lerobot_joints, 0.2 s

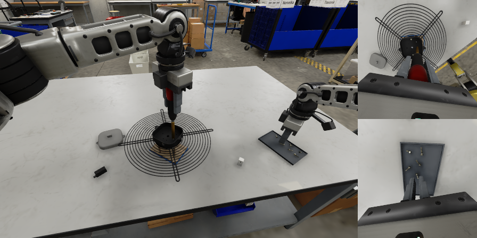R joints 93 43 -126 54 -67 65 139, 543 -412 791, -1 -1 -100, -72 69 0, 11. L joints 97 11 -87 71 -85 96 10, 504 19 978, 1 0 -100, -77 -64 -1, 35. Torso joints 361. Base. Head 0 40. Camera 125 0 1244, 77 0 -64, 0 -100 0
{"right_j1.pos": 93.1, "right_j2.pos": 42.9, "right_j3.pos": -126.1, "right_j4.pos": 53.7, "right_j5.pos": -66.5, "right_j6.pos": 64.7, "right_j7.pos": 138.9, "right_grip.pos": 10, "left_j1.pos": 97.2, "left_j2.pos": 10.8, "left_j3.pos": -87.2, "left_j4.pos": 70.7, "left_j5.pos": -85.1, "left_j6.pos": 95.8, "left_j7.pos": 10.1, "left_grip.pos": 31, "t1.pos": 361.4, "forward.pos": 0.0, "left.pos": 0.0, "turn_left.pos": 0.0, "pan.pos": 0.0, "tilt.pos": 40.0}

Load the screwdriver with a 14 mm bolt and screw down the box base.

{"right_j1.pos": 92.7, "right_j2.pos": 42.7, "right_j3.pos": -126.1, "right_j4.pos": 53.3, "right_j5.pos": -66.4, "right_j6.pos": 64.5, "right_j7.pos": 138.8, "right_grip.pos": 10, "left_j1.pos": 96.0, "left_j2.pos": 10.7, "left_j3.pos": -86.3, "left_j4.pos": 70.8, "left_j5.pos": -86.2, "left_j6.pos": 96.1, "left_j7.pos": 10.1, "left_grip.pos": 22, "t1.pos": 363.2, "forward.pos": -0.1, "left.pos": 0.2, "turn_left.pos": 0.0, "pan.pos": -0.1, "tilt.pos": 40.0}
